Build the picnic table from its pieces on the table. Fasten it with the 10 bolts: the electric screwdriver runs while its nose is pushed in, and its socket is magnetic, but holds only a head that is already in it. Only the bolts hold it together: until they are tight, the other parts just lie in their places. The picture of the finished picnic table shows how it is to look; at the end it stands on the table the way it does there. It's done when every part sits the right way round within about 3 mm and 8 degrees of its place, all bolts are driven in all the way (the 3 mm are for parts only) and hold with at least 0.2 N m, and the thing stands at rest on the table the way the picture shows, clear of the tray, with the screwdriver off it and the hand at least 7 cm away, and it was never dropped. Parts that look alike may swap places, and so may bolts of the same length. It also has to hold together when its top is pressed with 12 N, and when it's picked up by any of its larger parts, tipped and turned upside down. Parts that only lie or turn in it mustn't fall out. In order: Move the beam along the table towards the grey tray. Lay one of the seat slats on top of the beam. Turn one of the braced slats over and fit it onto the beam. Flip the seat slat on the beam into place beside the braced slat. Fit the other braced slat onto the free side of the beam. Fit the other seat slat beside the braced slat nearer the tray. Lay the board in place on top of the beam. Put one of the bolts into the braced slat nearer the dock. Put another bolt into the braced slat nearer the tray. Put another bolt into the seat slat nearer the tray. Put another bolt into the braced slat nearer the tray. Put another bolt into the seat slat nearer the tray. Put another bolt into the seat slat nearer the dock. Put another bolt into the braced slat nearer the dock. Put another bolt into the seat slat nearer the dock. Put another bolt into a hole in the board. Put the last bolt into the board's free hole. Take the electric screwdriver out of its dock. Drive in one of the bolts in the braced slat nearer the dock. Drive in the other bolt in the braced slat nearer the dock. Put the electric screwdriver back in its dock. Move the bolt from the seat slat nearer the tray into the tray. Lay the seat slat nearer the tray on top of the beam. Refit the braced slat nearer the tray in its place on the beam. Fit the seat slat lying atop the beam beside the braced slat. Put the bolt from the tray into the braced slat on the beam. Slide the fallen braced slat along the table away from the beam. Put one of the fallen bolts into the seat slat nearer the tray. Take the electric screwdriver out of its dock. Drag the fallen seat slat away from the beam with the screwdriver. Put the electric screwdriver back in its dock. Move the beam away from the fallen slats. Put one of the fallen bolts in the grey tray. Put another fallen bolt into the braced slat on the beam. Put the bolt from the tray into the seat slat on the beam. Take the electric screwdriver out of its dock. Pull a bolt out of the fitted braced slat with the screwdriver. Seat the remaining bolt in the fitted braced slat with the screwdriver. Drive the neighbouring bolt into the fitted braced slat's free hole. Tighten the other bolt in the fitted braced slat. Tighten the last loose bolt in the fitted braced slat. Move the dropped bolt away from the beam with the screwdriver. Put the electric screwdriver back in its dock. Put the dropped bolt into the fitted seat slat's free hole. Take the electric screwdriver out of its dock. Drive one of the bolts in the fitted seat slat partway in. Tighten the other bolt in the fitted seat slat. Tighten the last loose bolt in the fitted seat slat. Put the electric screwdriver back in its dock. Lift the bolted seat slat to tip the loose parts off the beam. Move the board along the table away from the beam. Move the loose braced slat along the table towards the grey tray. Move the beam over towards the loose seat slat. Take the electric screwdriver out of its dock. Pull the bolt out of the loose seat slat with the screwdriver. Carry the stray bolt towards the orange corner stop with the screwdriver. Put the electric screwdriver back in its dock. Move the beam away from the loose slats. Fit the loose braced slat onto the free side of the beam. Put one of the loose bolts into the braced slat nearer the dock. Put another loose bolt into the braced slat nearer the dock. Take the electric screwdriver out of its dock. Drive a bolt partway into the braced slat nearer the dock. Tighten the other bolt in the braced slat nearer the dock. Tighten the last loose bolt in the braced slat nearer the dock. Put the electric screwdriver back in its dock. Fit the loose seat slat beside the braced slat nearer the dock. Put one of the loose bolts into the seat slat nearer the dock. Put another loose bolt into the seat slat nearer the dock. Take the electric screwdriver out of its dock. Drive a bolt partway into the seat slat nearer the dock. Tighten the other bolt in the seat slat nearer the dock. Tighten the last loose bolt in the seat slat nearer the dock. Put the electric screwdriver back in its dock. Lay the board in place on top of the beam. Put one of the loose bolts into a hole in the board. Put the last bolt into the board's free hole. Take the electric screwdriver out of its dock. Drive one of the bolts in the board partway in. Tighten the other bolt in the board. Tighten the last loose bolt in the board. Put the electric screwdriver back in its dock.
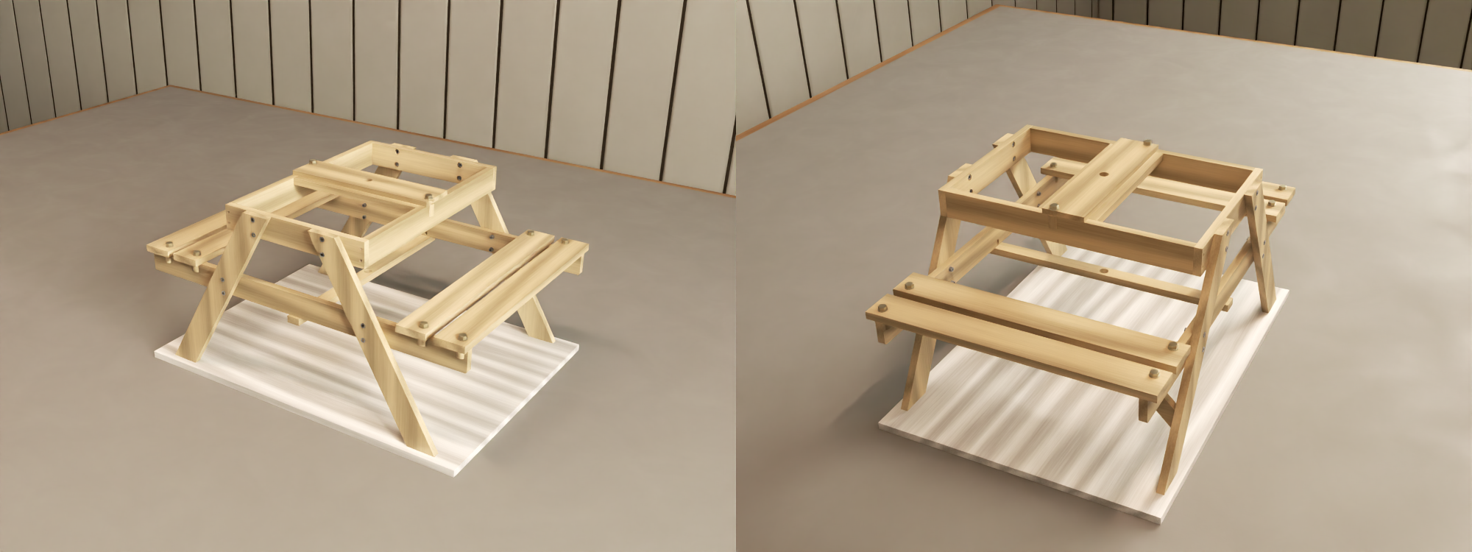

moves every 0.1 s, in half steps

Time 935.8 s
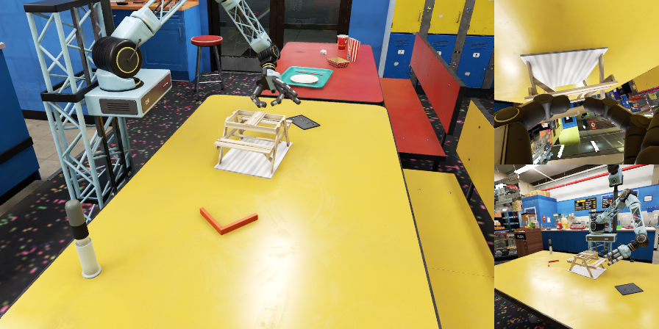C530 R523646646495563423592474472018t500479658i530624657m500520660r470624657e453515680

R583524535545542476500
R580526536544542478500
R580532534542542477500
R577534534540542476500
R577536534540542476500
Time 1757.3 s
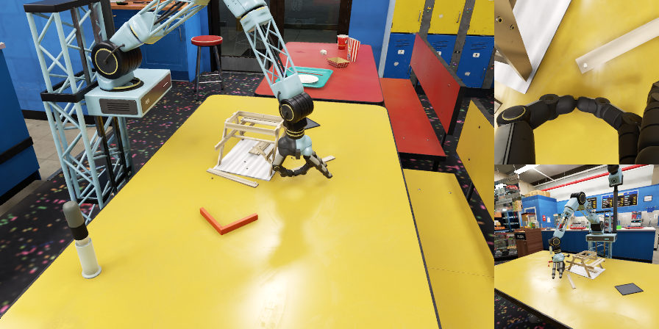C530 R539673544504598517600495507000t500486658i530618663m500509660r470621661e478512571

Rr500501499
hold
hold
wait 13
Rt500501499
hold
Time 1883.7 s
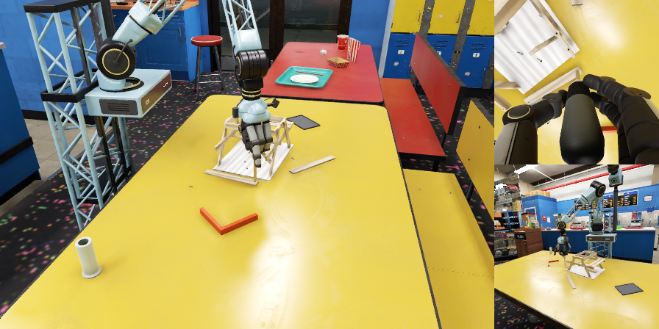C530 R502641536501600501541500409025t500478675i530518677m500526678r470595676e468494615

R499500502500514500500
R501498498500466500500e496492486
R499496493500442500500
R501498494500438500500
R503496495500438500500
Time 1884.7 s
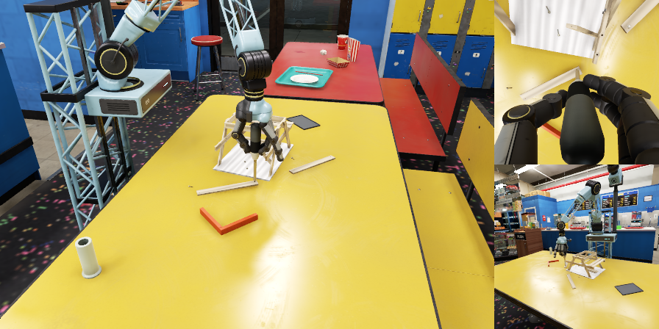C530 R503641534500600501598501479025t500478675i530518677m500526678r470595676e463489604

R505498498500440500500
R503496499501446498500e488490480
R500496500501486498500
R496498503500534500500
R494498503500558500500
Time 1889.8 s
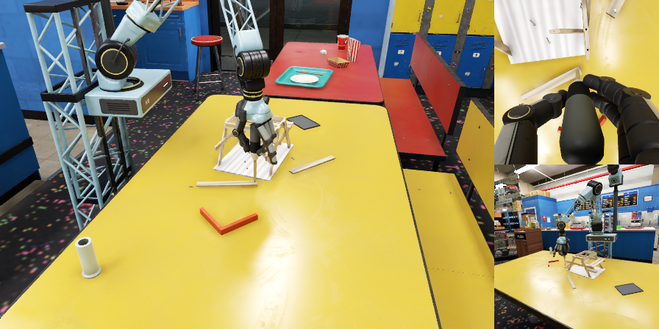C530 R502641535500600501584500446025t500478675i530518677m500526678r470595676e465490607

hold
hold
hold
hold
hold
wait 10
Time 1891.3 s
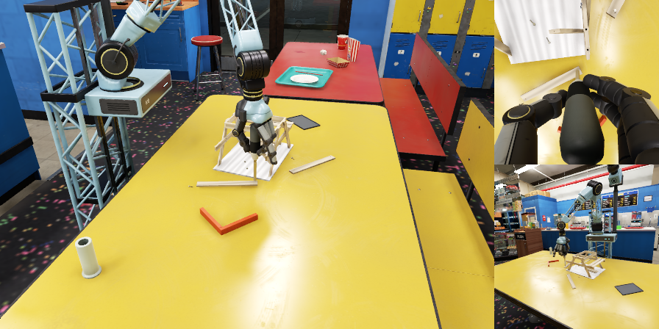C530 R502641535500600501584500446025t500478675i530518677m500526678r470595676e465490607

hold
hold
hold
hold
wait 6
R500494500
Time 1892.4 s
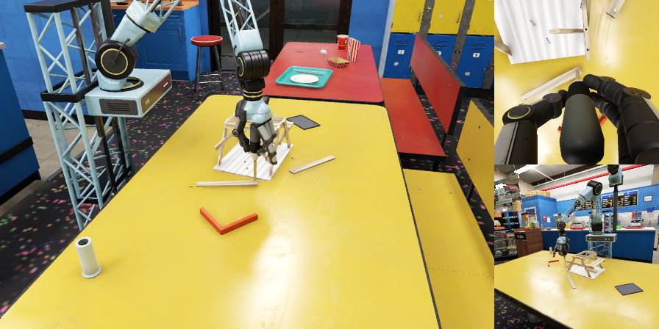C530 R502641535500600501584500446025t500478675i530518677m500526678r470595676e465490607

R500490500
hold
hold
hold
hold
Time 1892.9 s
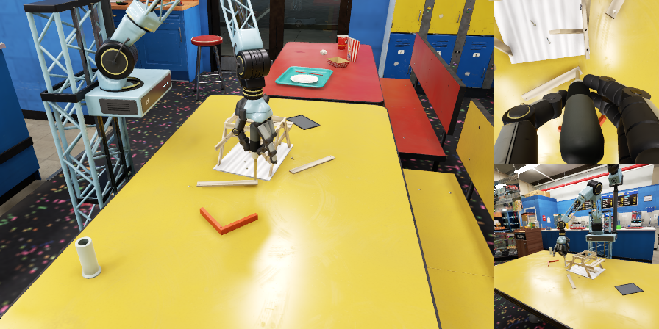C530 R502640535500600501584500446025t500478675i530518677m500526678r470595676e464490607

hold
Ri500481492
hold
hold
hold
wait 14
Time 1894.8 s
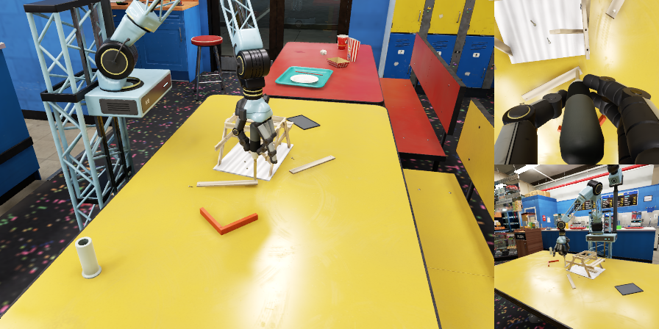C530 R502640535500600501584500446025t500478675i530518677m500526678r470595676e464490607

hold
hold
hold
hold
hold
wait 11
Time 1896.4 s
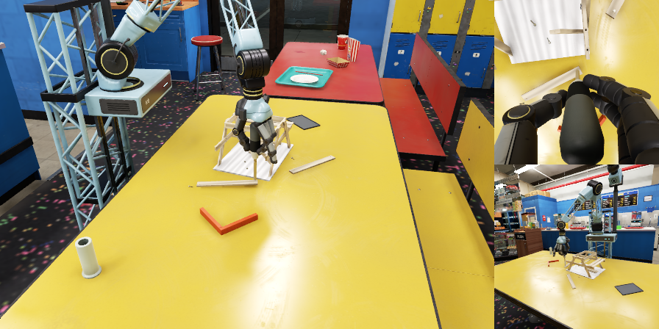C530 R502640535500600501584500446025t500478675i530518677m500526678r470595676e464490607

hold
hold
hold
hold
hold
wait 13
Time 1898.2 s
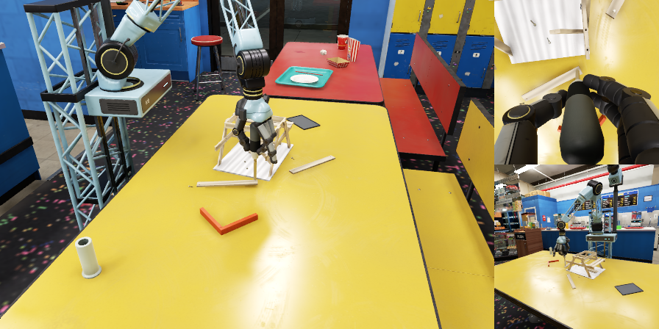C530 R502640535500600501584500446025t500478675i530518677m500526678r470595676e464490607

hold
hold
hold
hold
hold
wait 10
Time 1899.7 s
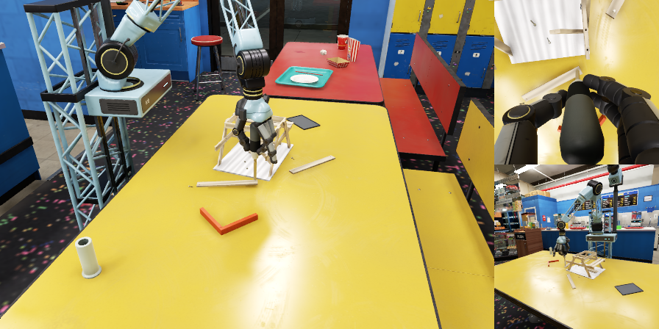C530 R502640535500600501584500446025t500478675i530518677m500526678r470595676e464490607

hold
hold
hold
hold
hold
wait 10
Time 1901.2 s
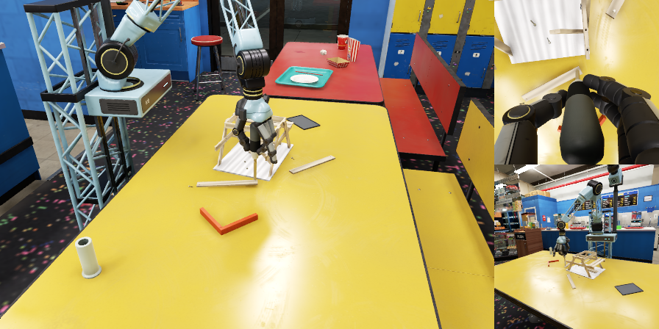C530 R502640535500600501584500446025t500478675i530518677m500526678r470595676e464490607

hold
hold
hold
hold
hold
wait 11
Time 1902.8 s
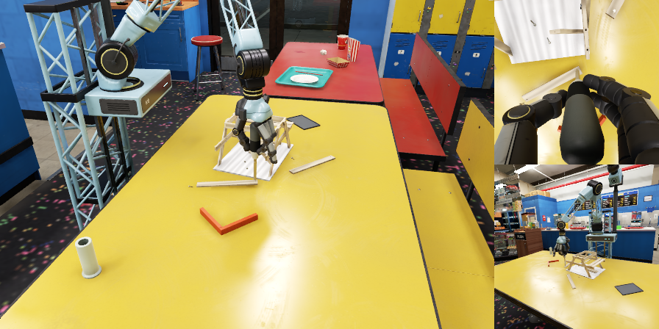C530 R502640535500600501584500446025t500478675i530518677m500526678r470595676e464490607

hold
hold
hold
hold
hold
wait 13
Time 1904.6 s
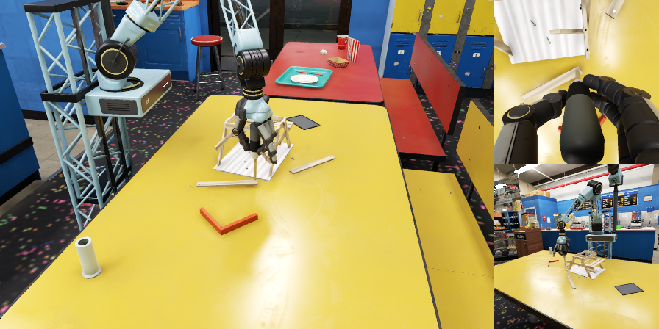C530 R502640535500600501584500446025t500478675i530518677m500526678r470595676e464490607

hold
hold
hold
hold
hold
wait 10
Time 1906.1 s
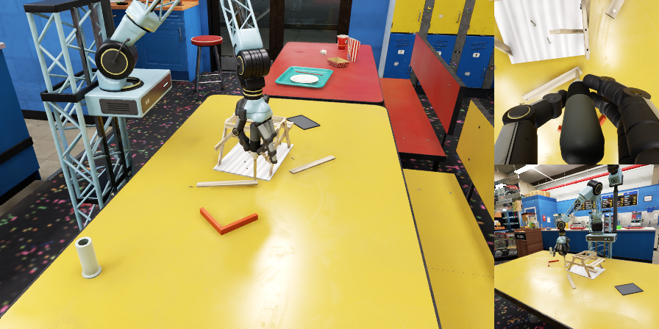C530 R502640535500600501584500446025t500478675i530518677m500526678r470595676e464490607

hold
hold
hold
hold
hold
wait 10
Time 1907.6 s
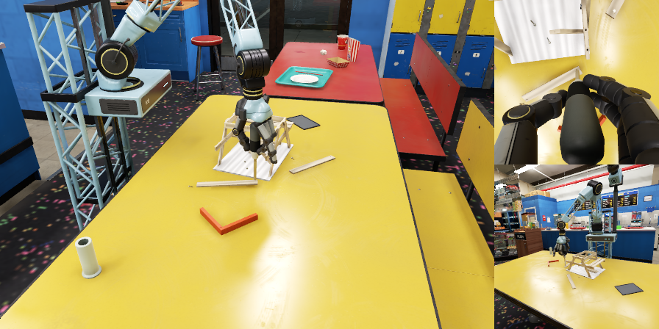C530 R502640535500600501584500446025t500478675i530518677m500526678r470595676e464490607

hold
hold
hold
hold
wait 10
Rt500523490
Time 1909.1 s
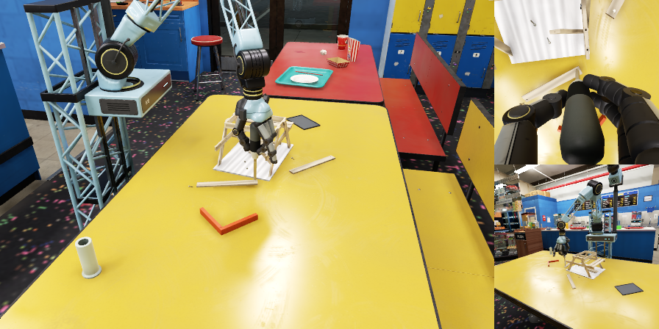C530 R502640535500600501584500446025t500478675i530518677m500526678r470595676e464490607

hold
hold
hold
hold
hold
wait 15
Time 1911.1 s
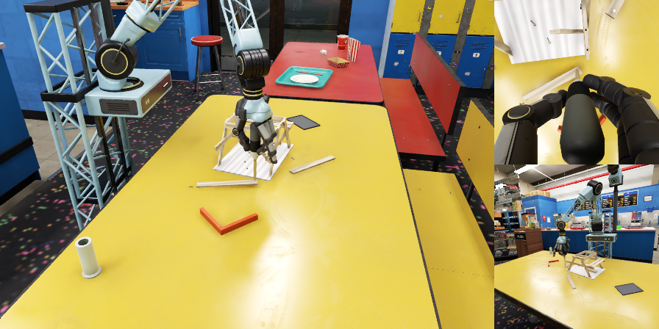C530 R502640535500600501584500446025t500478675i530518677m500526678r470595676e464490607

hold
hold
hold
hold
hold
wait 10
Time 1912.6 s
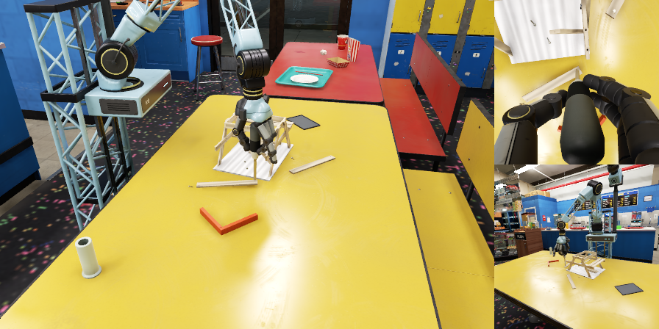C530 R502640535500600501584500446025t500478675i530518677m500526678r470595676e464490607

hold
hold
hold
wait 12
R503498499
R504498497
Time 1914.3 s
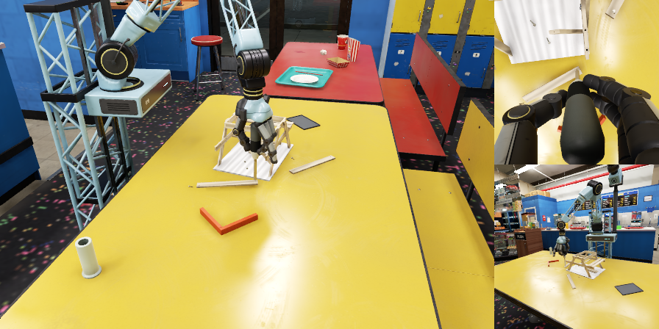C530 R503640535500600501584500446025t500478675i530518677m500526678r470595676e464490607

R509498496e510508503
R514498491
R519500490
R522502489
R527500487
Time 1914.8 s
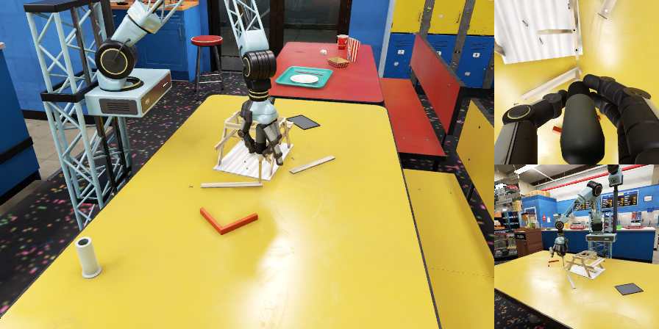C530 R508641532500600501584501446025t500478675i530518677m500526678r470595676e468493607

R529498484
R533498481
R535498480
R543498480
R544498478e523528492
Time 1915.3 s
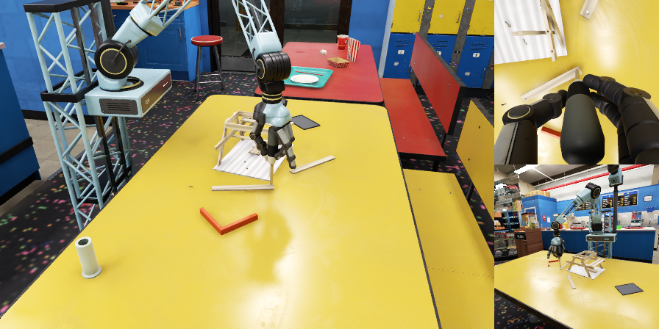C530 R518641527500600501584501446025t500478675i530518677m500526678r470595676e472498604

R545500476
R546498477
R545496476
R544496478
R545498476
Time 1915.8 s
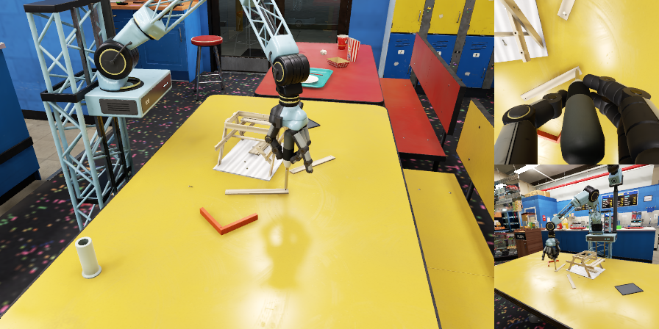C530 R530641521500600501584501446025t500478675i530518677m500526678r470595676e479505601

R545500474
R545500476e522530485
R545498476
R544496478
R542496477
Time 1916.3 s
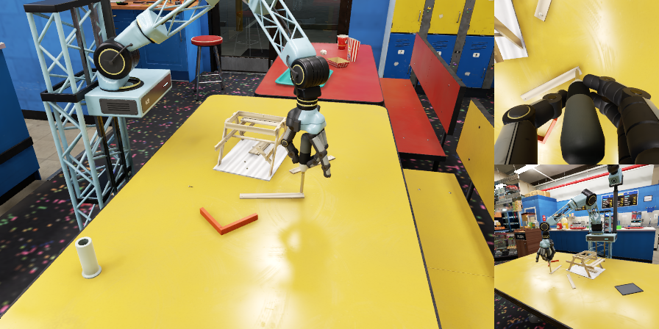C530 R541641515500600501584501446025t500478675i530518677m500526678r470595676e484513596

R542496477
R541496479
R535498480
R529500484e514524487
R520500488
